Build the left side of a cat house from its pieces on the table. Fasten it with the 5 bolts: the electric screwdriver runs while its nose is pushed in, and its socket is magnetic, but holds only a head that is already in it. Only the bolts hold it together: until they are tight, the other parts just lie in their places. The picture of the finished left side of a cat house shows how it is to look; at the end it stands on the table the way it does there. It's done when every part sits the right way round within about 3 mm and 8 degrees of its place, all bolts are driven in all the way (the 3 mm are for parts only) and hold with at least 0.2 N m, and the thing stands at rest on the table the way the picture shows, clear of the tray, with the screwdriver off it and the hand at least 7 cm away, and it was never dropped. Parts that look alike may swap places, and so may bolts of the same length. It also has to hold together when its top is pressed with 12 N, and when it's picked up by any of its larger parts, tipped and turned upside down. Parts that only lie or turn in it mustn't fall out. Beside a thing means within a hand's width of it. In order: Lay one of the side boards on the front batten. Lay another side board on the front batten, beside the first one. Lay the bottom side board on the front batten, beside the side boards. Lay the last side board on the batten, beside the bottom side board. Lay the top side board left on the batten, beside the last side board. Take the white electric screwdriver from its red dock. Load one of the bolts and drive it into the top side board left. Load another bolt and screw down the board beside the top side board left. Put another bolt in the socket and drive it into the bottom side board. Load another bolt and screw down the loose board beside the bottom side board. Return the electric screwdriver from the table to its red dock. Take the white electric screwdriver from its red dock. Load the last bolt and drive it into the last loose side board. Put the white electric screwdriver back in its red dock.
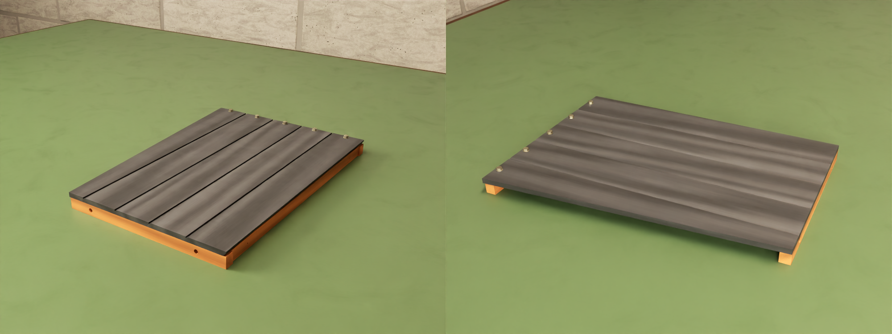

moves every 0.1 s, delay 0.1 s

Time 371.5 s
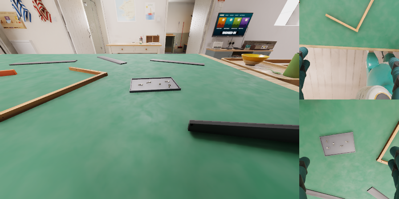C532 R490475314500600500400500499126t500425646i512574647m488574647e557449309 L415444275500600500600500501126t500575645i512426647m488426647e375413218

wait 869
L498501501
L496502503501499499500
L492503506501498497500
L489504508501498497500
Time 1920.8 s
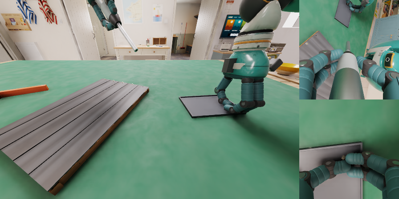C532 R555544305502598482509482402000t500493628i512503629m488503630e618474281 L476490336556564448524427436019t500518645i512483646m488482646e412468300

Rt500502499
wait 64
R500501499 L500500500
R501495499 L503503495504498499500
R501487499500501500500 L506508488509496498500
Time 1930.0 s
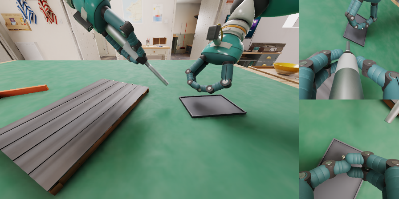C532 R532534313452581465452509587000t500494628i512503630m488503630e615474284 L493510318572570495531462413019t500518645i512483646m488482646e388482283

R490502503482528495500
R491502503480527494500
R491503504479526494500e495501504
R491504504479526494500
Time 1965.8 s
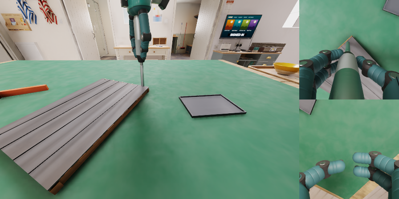C533 R599505301500600500575500566011t500486629i512513631m488513631e636441236 L494513329502600499536499407018t500518645i512483646m488482646e425462300

L500505501
hold
L499505500
hold
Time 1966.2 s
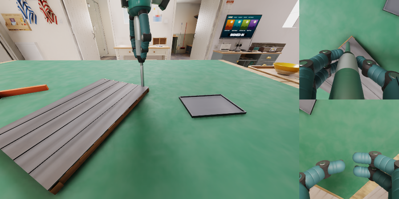C533 R599505301500600500575500566011t500486629i512513631m488513631e636441236 L494513329502600499536498407018t500518645i512483646m488482646e425462300

hold
hold
L500505500
hold
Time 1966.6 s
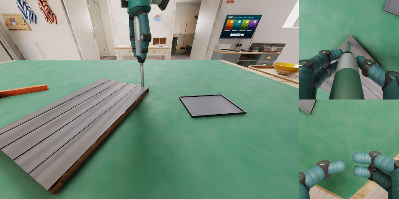C533 R599505301500600500575500566011t500486629i512513631m488513631e636441236 L494514329502600499536498407018t500518645i512483646m488482646e425462300

hold
L499505500
hold
hold
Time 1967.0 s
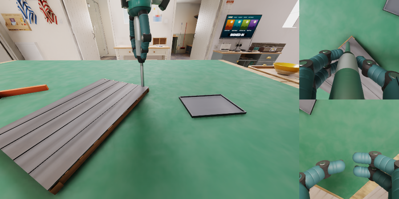C533 R599505301500600500575500566011t500486629i512513631m488513631e636441236 L494514329502600499536499407018t500518645i512483646m488482646e425462300

hold
hold
Le501514500
hold
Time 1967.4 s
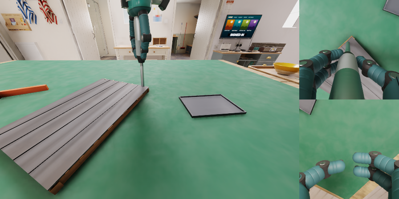C533 R599505301500600500575500566011t500486629i512513631m488513631e636441236 L494514329502600499536499407018t500518645i512483646m488482646e425464300

hold
hold
hold
hold
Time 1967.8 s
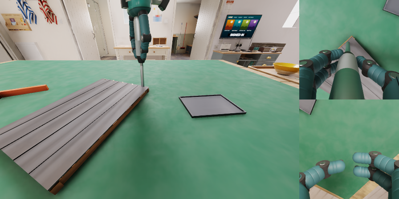C532 R599504305500600500576500566011t500486629i512513631m488513631e635439240 L494512333502600499536498407018t500518645i512483646m488482646e425464305

hold
hold
hold
hold
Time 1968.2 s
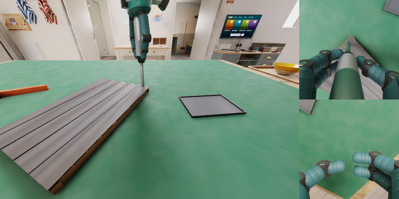C532 R599504305500600500576500566011t500486629i512513631m488513631e635439240 L494512333502600499536498407018t500518645i512483646m488482646e425464305

hold
hold
hold
hold
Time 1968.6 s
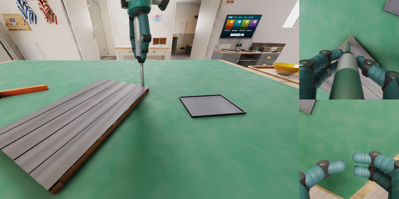C532 R599504305500600500576500566011t500486629i512513631m488513631e635439240 L494512333502600499536498407018t500518645i512483646m488482646e425464305

hold
hold
hold
hold
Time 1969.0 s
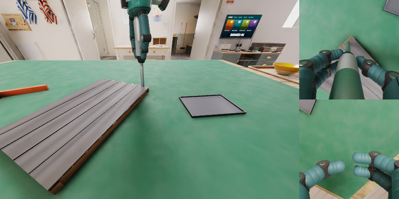C532 R599504305500600500576500566011t500486629i512513631m488513631e635439240 L494512333502600499536498407018t500518645i512483646m488482646e425464305

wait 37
L500503501
L499501501
L497500503497500498500
L493501507494500494500
R500500501 L489504511490500490500
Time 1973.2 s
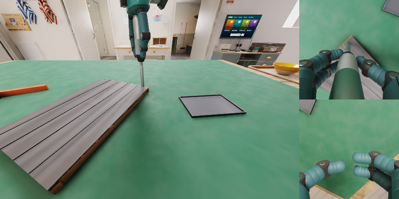C532 R599504305500600500576500566011t500486629i512513631m488513631e635439240 L493511335506600495536493407018t500518645i512483646m488482646e423464304

L485505515487500487500
L482507517485500485500
L482509517484500484500
L484510516486500485500
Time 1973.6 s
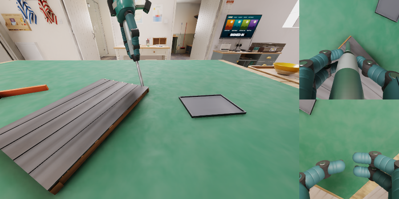C532 R599504305500600500576500566011t500486629i512513631m488513631e635439240 L487513341527593474531466411018t500518645i512483646m488482646e420470303

L487510512489500488500
L491505509493500492500t500472486
L494498506497500497500
L496488504
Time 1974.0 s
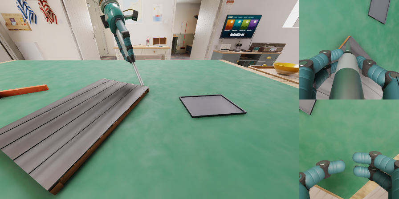C533 R599505301500600500575500566011t500486629i512513631m488513631e636441236 L483516340539584463526451417018t500518645i512483646m488482646e421474298

L497479503
L498478503
L498483503
L499489502
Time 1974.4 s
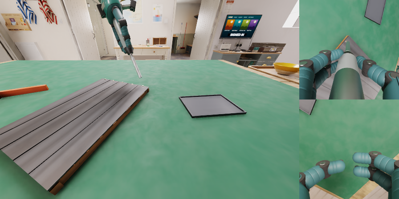C532 R599504305500600500576500566011t500486629i512513631m488513631e635439240 L482506346538585463526452416018t500518645i512483646m488482646e422468304

hold
hold
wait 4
B500503500
B501507500
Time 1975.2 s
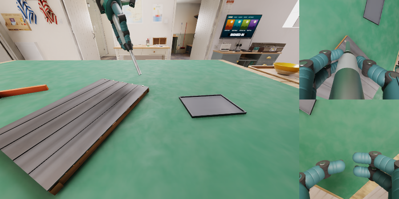C532 R599504305500600500576500566011t500486629i512513631m488513631e635439240 L481505346538585463526452416018t500518645i512483646m488482646e422468304

B501510500
B501513500
B501516500
B502519500
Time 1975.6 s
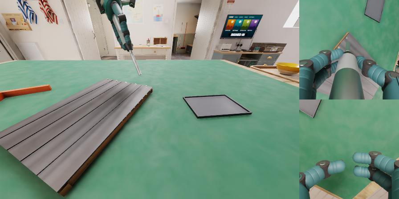C533 R598503303500600500576500565011t500486629i512513631m488513631e633439238 L480505344538585463526452416018t500518645i512483646m488482646e420467302

B502522500
B502524500
B502527501
B503529501
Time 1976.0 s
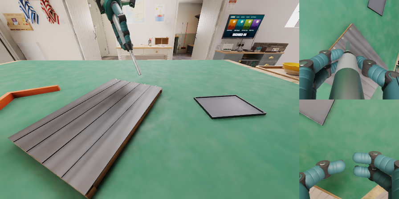C533 R595499302500600500576500565011t500486629i512513631m488513631e629435237 L477501344538585463525452416018t500518645i512483646m488482646e416463302

B503531500
B503533500
B503535500
L499499499 B503536500
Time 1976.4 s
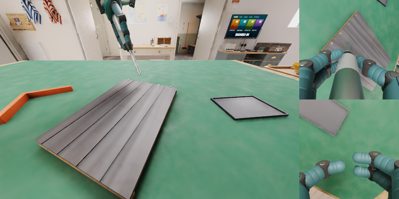C533 R597502306500600500576500565011t500486629i512513631m488513631e631437240 L480503347538585463525452416018t500518645i512483646m488482646e418466306

B503538500
B504539501
B504539501
B504539500
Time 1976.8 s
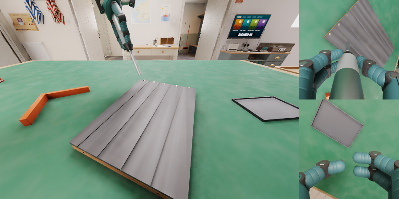C533 R591502308500600500576500565011t500486629i512513631m488513631e625437243 L474503348538585463526452416018t500518645i512483646m488482646e412466307

B503539500
B503539500
B503538501
B504538501
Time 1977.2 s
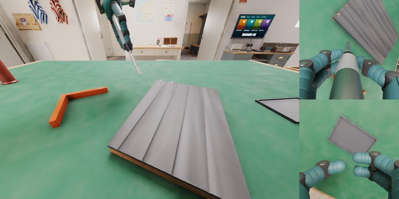C533 R594502303500600500575500566011t500486629i512513631m488513631e629438239 L477504344538585463526452416018t500518645i512483646m488482646e415466302

B504537500
B503535500
B503533500
B503532500
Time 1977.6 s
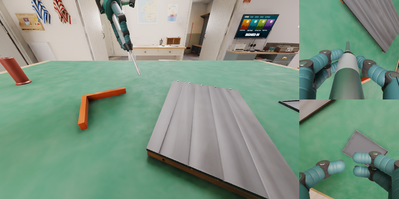C533 R595503306500600500575500566011t500486629i512513631m488513631e630439241 L477505345539585463527452416018t500518645i512483646m488482646e416467302

B502530500
B502527501
B502525501
B502522500
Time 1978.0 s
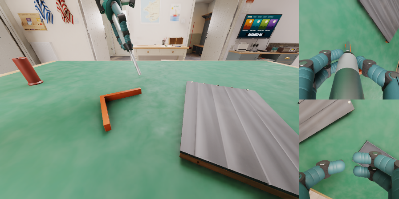C533 R596504304500600500576500565011t500486629i512513631m488513631e631439239 L479505345538585463526452416018t500518645i512483646m488482646e418468303

B502519500
B502516500
B501514500
B501511500
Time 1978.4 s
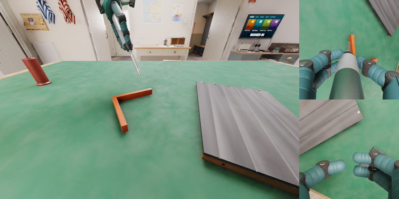C533 R598504308500600500576500565011t500486629i512513631m488513631e634440243 L481506350538585463525452416018t500518645i512483646m488482646e421468308

B501507500
Li500521491
hold
hold
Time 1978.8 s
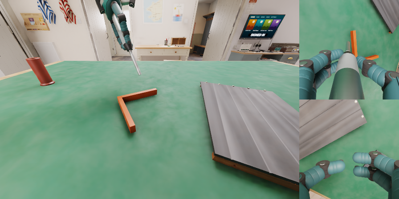C533 R598503304500600500576500565011t500486629i512513631m488513631e634439239 L480505345538585463526452416018t500518645i512483646m488482646e421467303

hold
hold
hold
hold
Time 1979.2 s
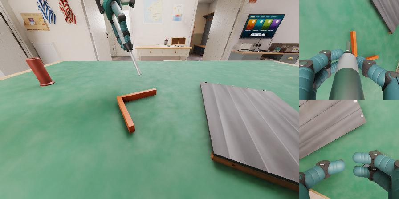C533 R598504305500600500575500566011t500486629i512513631m488513631e635440241 L480506345538585463526452416018t500518645i512483646m488482646e421468303

hold
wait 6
L494498500501499501500
L487496500501499502500
L478493500502498503500
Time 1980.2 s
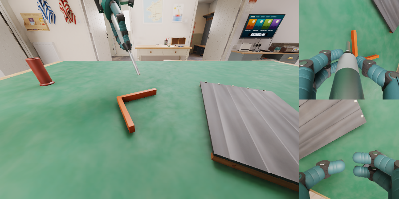C534 R602502302500600500576500564011t500486629i512513631m488513631e637438236 L482503344537586464526453416018t500518645i512483646m488482646e422466302

L471491500503497504500
L462489501504496505500
L456489502504495506500
L453488502504495507500
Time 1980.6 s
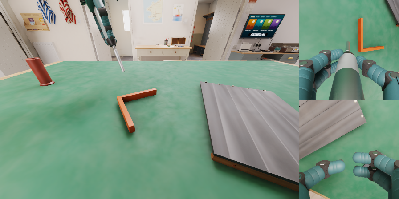C533 R598504305500600500575500566011t500486629i512513631m488513631e635440241 L462501346533590471536460416018t500518645i512483646m488482646e408464298

L453488501504495507500e472481486
L455488500505495507500
L454489500505495507500
L454489501504496506500
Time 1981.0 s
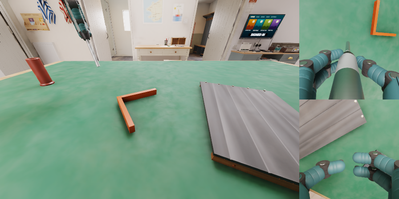C533 R598504305500600500575500566011t500486629i512513631m488513631e635440241 L442497346525595480546470416018t500518645i512483646m488482646e396458292

L454488502504496506500
L454487502504495507500
L453486502505495507500
L453487503505495507500
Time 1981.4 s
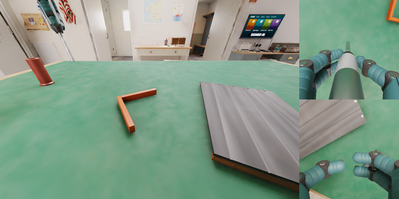C533 R598504305500600500575500566011t500486629i512513631m488513631e635440241 L421492347517598488554480418018t500518645i512483646m488482646e389454285

L454488502504495507500
L455488501504495507500
L455488500505495507500
L460489500504496506500
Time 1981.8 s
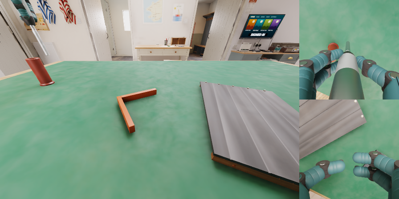C533 R598504305500600500575500566011t500486629i512513631m488513631e635440241 L401487348508600495562491422018t500518645i512483646m488482646e383450280

L467492501503496505500
L478498501503497504500
L489505500
L496506500
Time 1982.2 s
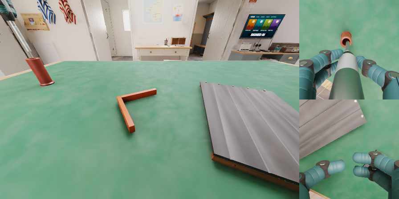C533 R598504305500600500575500566011t500486629i512513631m488513631e635440241 L390486348503600499565498424018t500518645i512483646m488482646e381449277

L499503500500500501500
hold
hold
hold
